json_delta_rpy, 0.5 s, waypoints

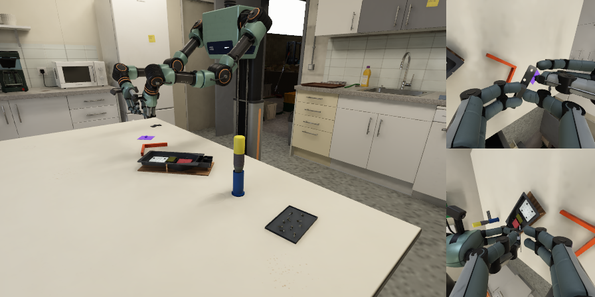R 631 0 992, 0 74 -67, 0 -67 -74, 10, tips 0 -15 146, 12 13 147, -12 13 147. L 602 31 968, -1 -62 -79, 0 -79 62, 0, tips 0 11 129, 12 -7 130, -12 -4 130. Base. Camera 1040 1156 1221, -59 -73 -35, -78 63 0

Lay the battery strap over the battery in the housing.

{"right": {"position": {"x": -9.4, "y": -55.0, "z": 5.9}, "rotation": {"roll": -4.3, "pitch": -6.0, "yaw": 5.8}, "thumb": {"thumb_x": 0.0, "thumb_y": -0.8, "thumb_z": 0.1}, "index": {"index_x": 0.0, "index_y": 0.1, "index_z": 0.0}, "middle": {"middle_x": 0.0, "middle_y": 0.1, "middle_z": 0.0}}, "left": {"position": {"x": -3.4, "y": 43.7, "z": -12.2}, "rotation": {"roll": 5.9, "pitch": 4.7, "yaw": 8.8}, "thumb": {"thumb_x": 0.0, "thumb_y": -3.9, "thumb_z": -1.5}, "index": {"index_x": 0.0, "index_y": 6.9, "index_z": -4.8}, "middle": {"middle_x": 0.0, "middle_y": 0.6, "middle_z": -0.6}}, "base": {"forward": 0.2, "left": 0.2, "turn_left": 0.0}}
